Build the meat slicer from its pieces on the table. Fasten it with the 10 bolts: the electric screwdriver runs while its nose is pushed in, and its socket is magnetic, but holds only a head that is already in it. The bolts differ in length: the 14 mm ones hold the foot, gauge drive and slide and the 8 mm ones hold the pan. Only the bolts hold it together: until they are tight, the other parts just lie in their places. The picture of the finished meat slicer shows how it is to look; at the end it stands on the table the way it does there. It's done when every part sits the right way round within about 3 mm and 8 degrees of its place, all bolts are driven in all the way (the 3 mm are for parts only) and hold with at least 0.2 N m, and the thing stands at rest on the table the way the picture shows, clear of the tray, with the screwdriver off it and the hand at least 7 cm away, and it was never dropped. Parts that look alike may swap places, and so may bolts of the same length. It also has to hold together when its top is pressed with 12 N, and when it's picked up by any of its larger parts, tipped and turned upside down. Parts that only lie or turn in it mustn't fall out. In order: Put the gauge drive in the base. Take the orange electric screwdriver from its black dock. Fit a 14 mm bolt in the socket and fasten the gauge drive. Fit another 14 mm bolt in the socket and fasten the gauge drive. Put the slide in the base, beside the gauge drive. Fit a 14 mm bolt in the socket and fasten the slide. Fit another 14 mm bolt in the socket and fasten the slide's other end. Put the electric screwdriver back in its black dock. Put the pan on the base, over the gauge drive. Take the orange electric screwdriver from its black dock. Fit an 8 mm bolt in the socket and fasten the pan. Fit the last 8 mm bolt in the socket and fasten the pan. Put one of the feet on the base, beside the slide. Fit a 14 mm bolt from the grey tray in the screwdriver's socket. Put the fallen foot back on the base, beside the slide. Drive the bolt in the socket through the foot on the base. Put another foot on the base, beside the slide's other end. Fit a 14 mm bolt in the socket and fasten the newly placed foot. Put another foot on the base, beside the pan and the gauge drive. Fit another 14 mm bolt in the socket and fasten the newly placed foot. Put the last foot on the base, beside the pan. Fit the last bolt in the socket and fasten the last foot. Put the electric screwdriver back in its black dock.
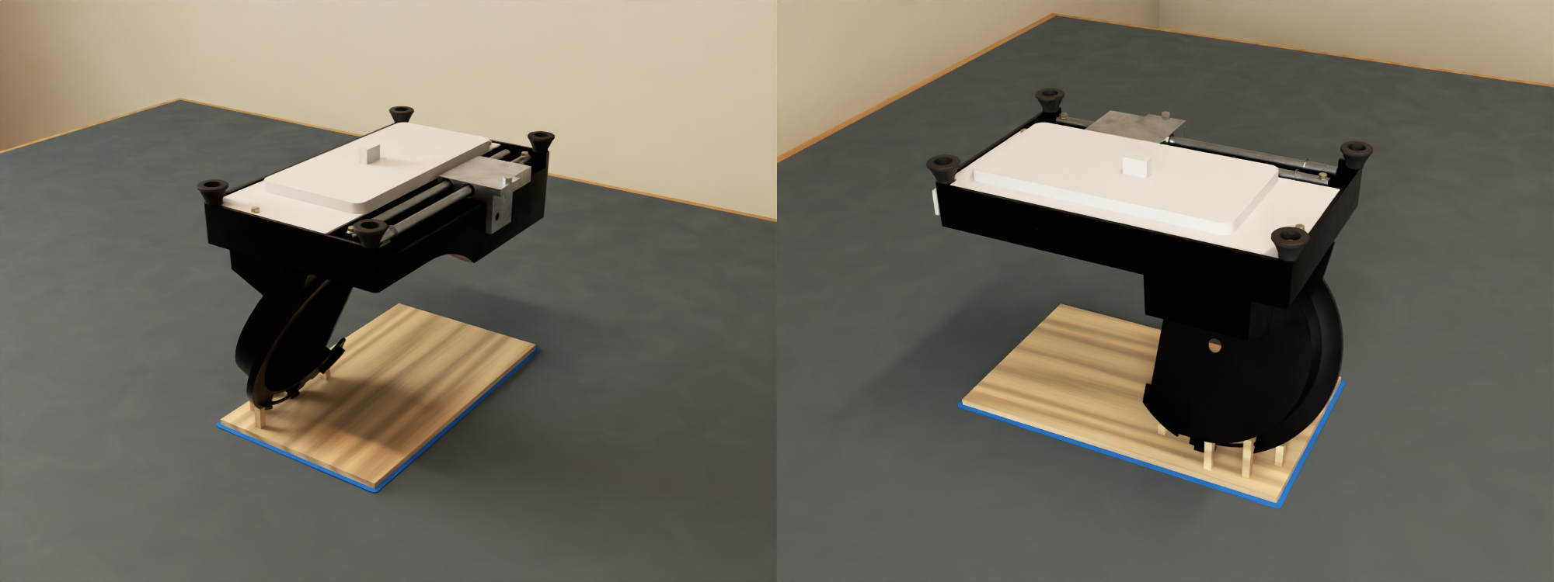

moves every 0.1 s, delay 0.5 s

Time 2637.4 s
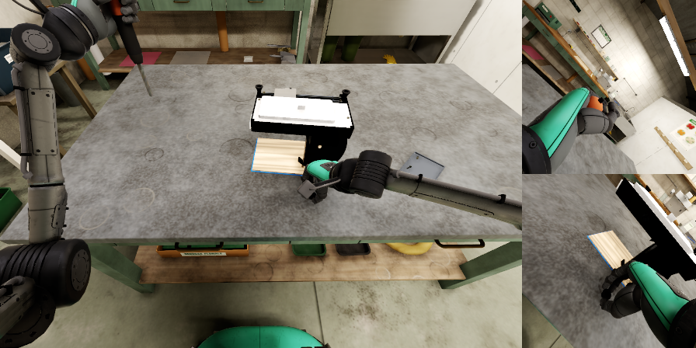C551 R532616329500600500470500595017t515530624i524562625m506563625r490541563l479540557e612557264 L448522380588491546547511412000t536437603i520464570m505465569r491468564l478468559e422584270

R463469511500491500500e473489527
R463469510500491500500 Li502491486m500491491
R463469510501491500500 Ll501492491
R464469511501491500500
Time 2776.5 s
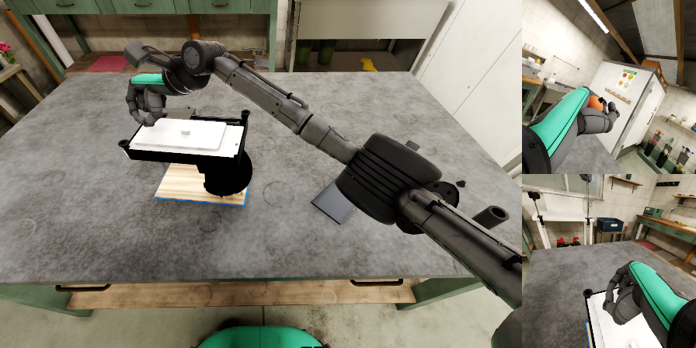C551 R435574345454585474429482568000t517541606i519552607m507545564r490542557l478541552e541557292 L480471314599514498492545411000t536437603i520464569m505465569r491468563l478468559e387545268

L460503528496491494500
L466509524496491494500m501491491
L475518517496491495500
L485529509496492496500
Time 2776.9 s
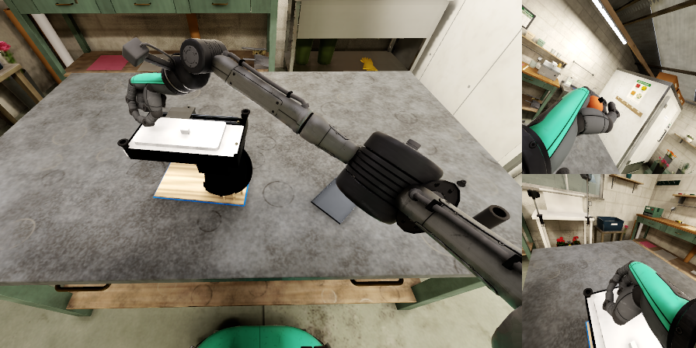C551 R435574345454585474429483568000t517541606i519552607m507545564r490542557l478541552e541557292 L462471327599506511508539408000t536437603i520464569m505465569r491468563l478468559e383547261

L494540503495493496500l501492491
L499548499495493496500
L502551497495493496500m500491492
L502552497495494496500
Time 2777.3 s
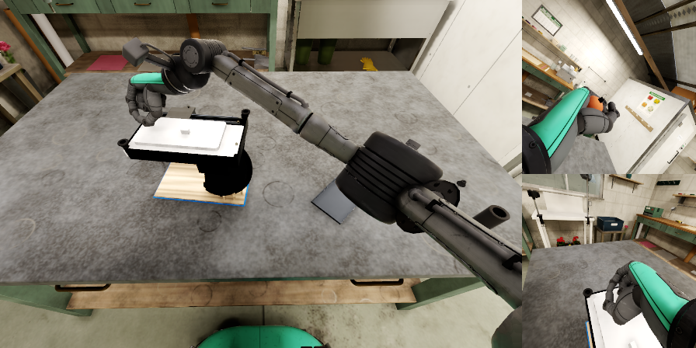C551 R435574345454585474429483568000t517541606i519552607m507545564r490542557l478541552e541557292 L445473340597498523523531408000t536437603i520464569m506465569r491468563l478468559e381549257

L502550498496494496500
L501545499496494497500m499491492
L502537500497496498500
L502529500498498499500l500493492
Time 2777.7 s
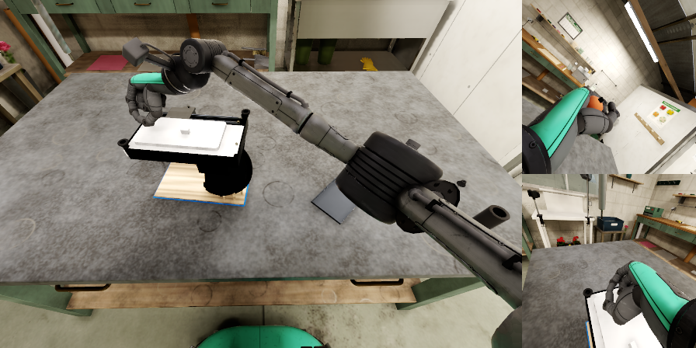C551 R435574345454585474429483568000t517541606i519552607m507545564r490542557l478541552e541557292 L441490343594493535535522409000t536437603i520464569m506465568r491468563l479468559e377553243

L501523500
L500516499
L500510499
L501504499
